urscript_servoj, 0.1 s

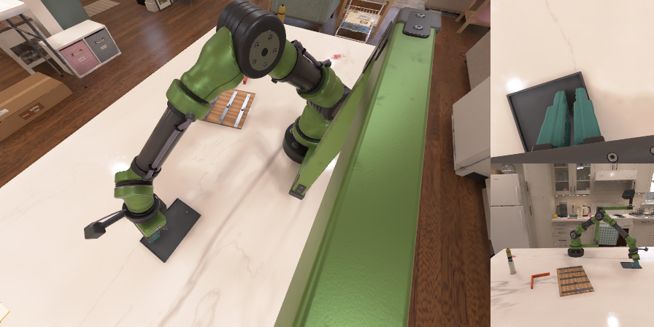R joints -57 47 3 84 0 35 145, 272 501 19, 7 34 -94, 98 -21 0, 11. Camera 12 442 530, 24 -44 -87, -88 -48 0
servoj([-0.9901, 0.8235, 0.0597, 1.4651, -0.0083, 0.6137, 2.5301])
rq_move(224)

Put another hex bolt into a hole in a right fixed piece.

rq_move(232)
